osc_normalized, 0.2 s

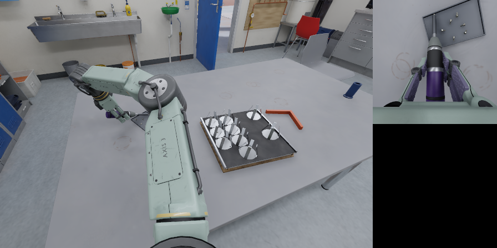R 854 271 60, 28 -22 -93, -86 -48 -14, 32. Base. Camera 239 -4 546, 74 -3 -67, -4 -100 0

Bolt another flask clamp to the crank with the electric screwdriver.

[0.002, -0.008, 0.006, 0.000, 0.000, 0.000, 0.66, 0.000, 0.000, 0.000]
